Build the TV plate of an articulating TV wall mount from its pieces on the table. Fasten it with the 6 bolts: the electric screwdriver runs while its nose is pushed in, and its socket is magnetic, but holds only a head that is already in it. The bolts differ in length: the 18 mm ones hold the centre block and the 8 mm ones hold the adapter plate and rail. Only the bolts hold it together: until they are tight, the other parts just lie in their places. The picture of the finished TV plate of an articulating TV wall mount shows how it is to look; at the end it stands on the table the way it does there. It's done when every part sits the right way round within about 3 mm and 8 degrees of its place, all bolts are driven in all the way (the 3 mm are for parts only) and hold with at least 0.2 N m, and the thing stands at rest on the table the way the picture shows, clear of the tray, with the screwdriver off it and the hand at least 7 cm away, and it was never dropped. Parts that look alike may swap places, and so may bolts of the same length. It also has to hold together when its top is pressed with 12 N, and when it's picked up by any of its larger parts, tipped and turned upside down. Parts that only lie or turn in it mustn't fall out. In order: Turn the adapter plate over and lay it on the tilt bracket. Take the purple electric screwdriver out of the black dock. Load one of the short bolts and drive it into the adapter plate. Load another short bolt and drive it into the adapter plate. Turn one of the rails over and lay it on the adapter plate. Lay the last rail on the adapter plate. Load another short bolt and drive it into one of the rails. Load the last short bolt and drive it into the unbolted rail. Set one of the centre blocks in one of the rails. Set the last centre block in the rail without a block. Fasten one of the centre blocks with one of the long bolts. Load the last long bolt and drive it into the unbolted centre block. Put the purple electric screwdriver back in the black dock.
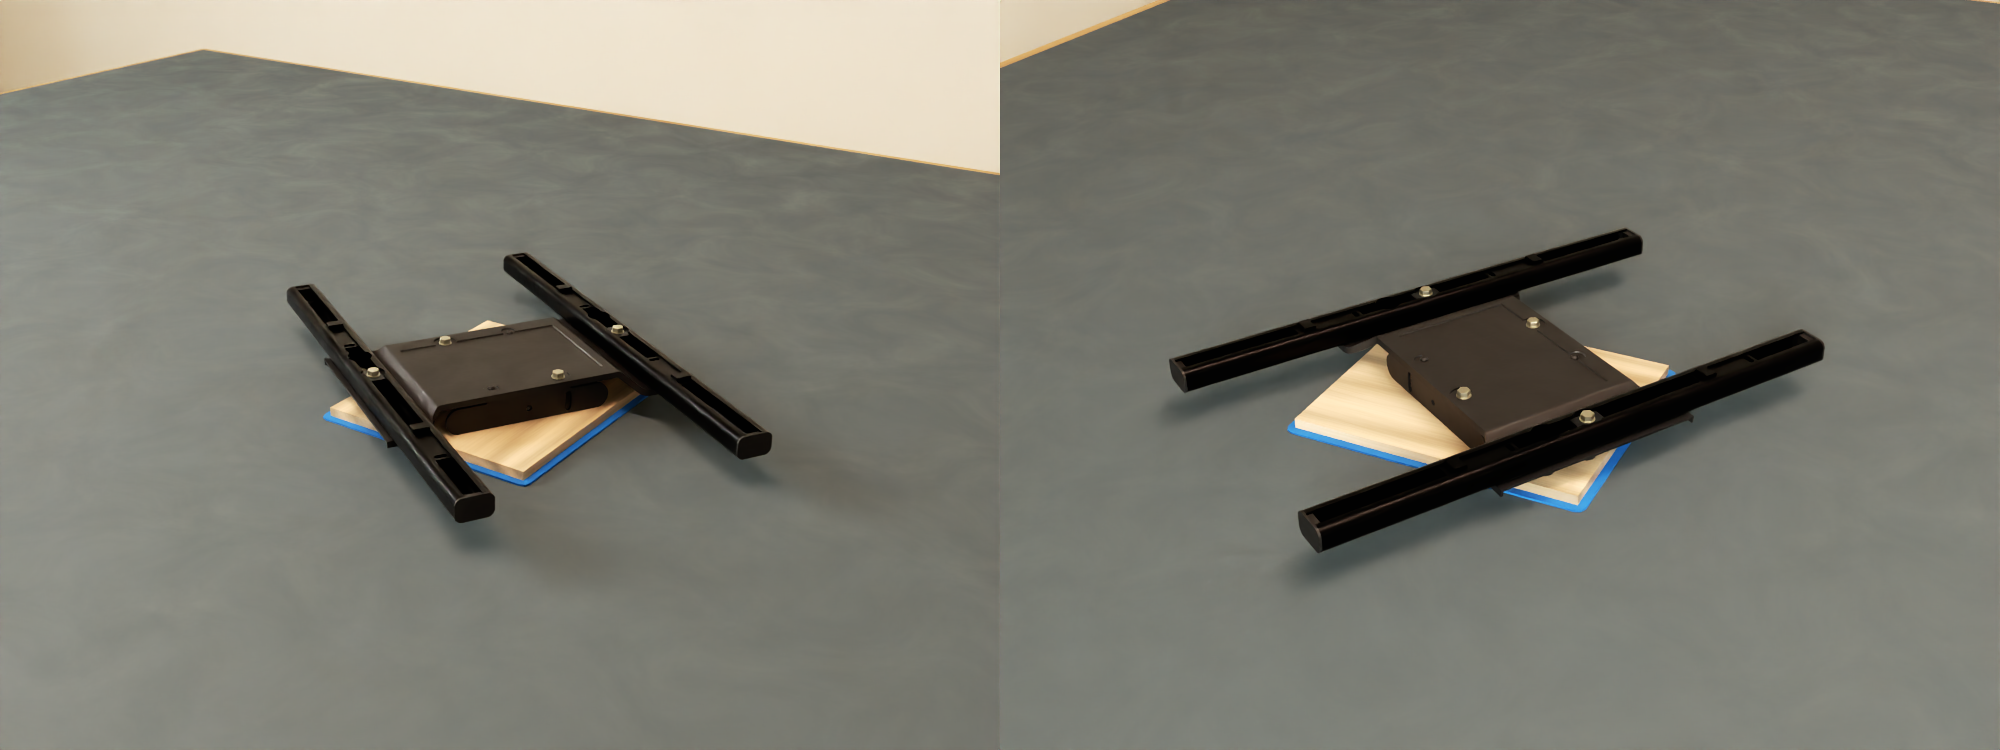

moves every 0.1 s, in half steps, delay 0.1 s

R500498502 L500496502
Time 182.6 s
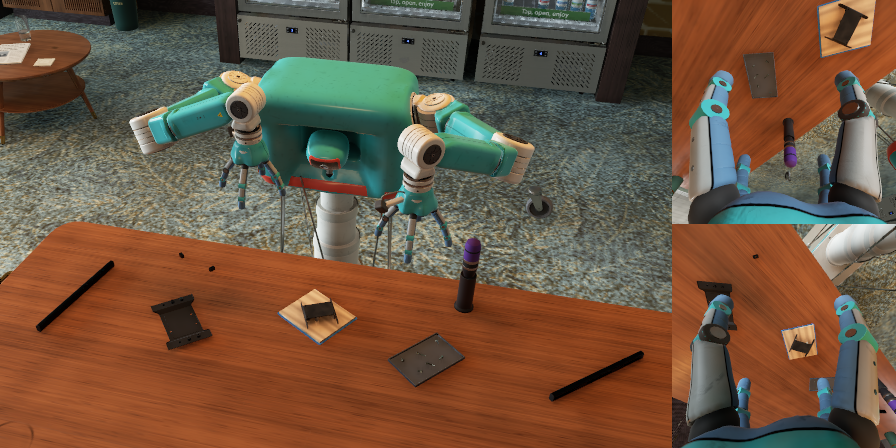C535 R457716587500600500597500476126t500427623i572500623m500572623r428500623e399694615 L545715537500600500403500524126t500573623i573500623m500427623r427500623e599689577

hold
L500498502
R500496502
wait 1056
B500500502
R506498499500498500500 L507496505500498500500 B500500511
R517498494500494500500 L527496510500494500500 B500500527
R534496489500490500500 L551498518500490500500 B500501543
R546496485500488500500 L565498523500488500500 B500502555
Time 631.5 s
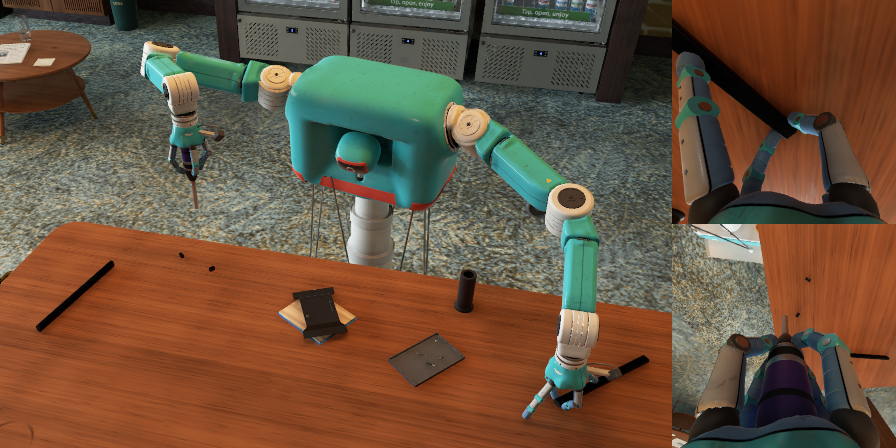C535 R416724622500600500410501457027t500482623i520500622m500523622r480500622e389681689 L624787491505600503546500411014t500515623i592500612m500487623r408500612e632712558

Ri461502469m498458465r540501465 Li495500503r505500504
Ri461502469m498458465r540501465 Li496500503r504500503
Ri461502469m498458465r540501465 Li496500503
Ri461502469m498458465r540501465 Li496500503r501500500
Ri461502469m498458465r540501465 Li498500501
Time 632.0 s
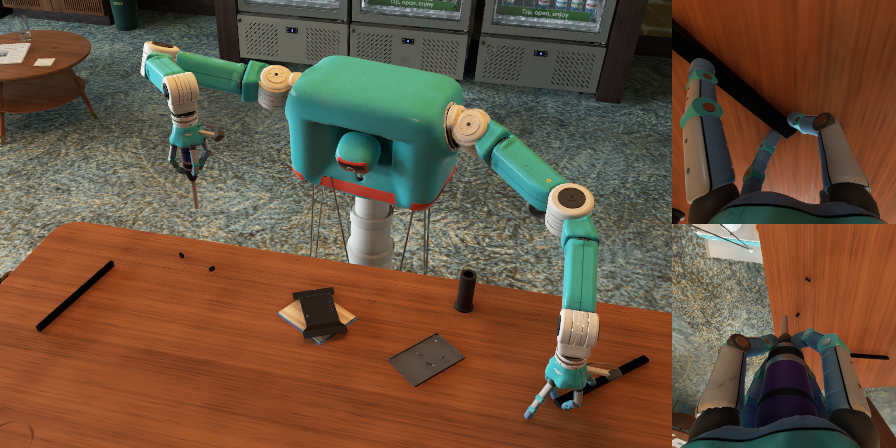C535 R416724622500600500410501457027t500482623i520500622m500523622r480500622e389681689 L624787491505600503546500411014t500514623i586500616m500487624r413500616e632712558

Ri461502469m498458465r540501465 Lr501500501
Ri461502469m498458465r540501465 L501494502r503500502
Ri461502469m498458465r540501465 L501478502499500503500i498500501r503500502
Ri461502469m498458465r540501465 L503458503498500505500r500500499
Ri461502469m498458465r540501465 L507438506498500505500r500500499
Ri461502469m498458465r540501465 L512424508498500505500r501500500
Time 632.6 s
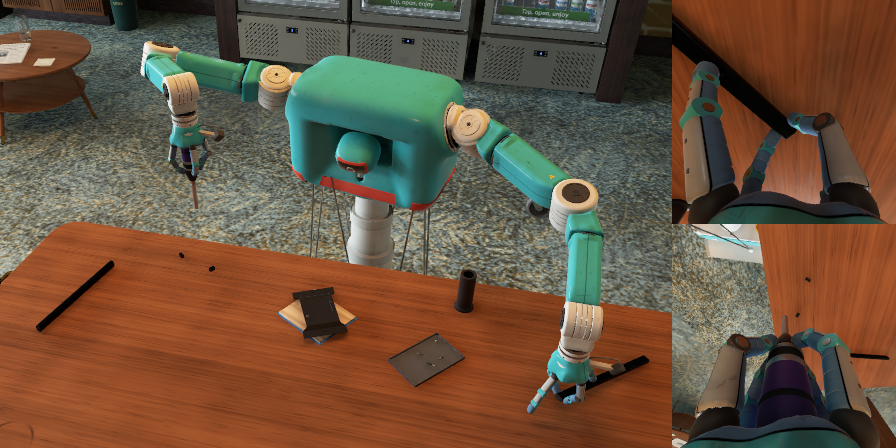C535 R416724622500600501410501457027t500482623i520500622m500523622r480500622e389681689 L624782491503600502546500411014t500514623i584500618m500487624r416500618e634710559

Ri461502469m498458465r540501465 L518416510498500505500
Ri461502469m498458465r540501465 L520416510
Ri461502469m498458465r540501465 L524418513
Ri461502469m498458465r540501465 L530422517
Ri461502469m498458465r540501465 L536424521m500510495
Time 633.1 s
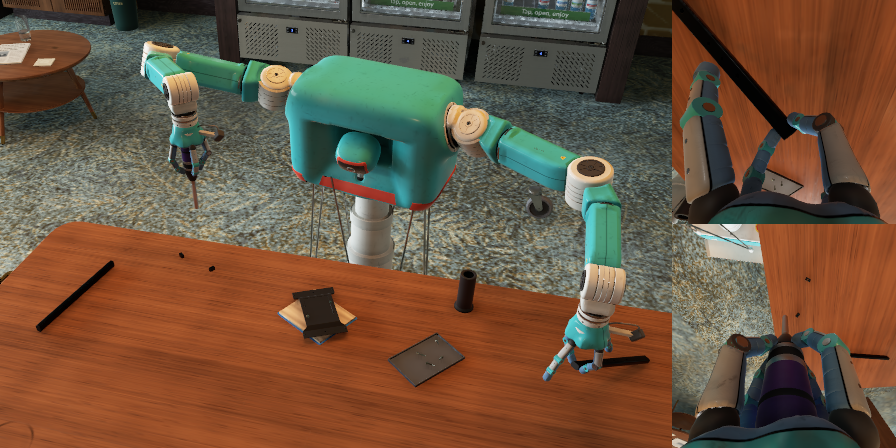C535 R416724622500600501410501457027t500482623i520500622m500523622r480500622e389681689 L629760494500600501546500411014t500514623i583500618m500487624r417500618e642698564

Ri461502469m498458465r540501465 L540428521t500495498
Ri461502469m498458465r540501465 L544430524
Ri461502469m498458465r540501465 L547434527
Ri461502469m498458465r540501465 L553440529
Ri461502469m498458465r540501465 L558444531m500509496
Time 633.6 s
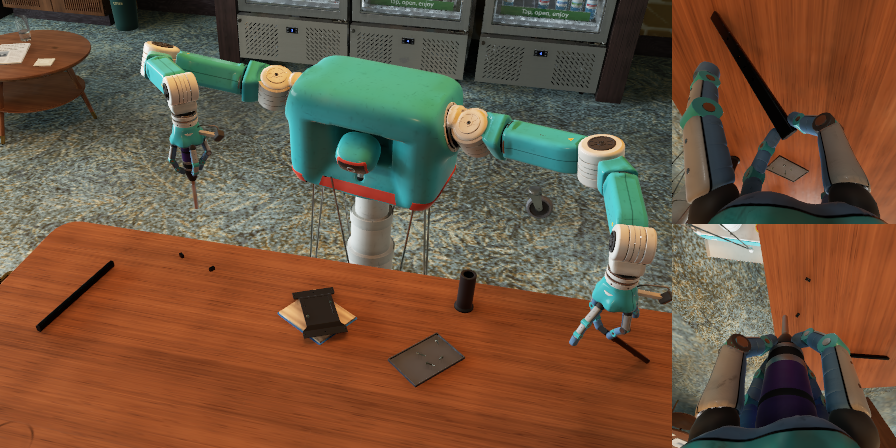C535 R416724622500600501410501457027t500482623i520500622m500523622r480500622e389681689 L641742500500600501546500411014t500515624i583500618m500487624r417500618e648688571

Ri461502469m498458465r540501465 L561448531t500494497
Ri461502469m498458465r540501465 L562452533
Ri461502469m498458465r540501465 L562456535
Ri461502469m498458465r540501465 L562460535
Ri461502469m498458465r540501465 L555460530
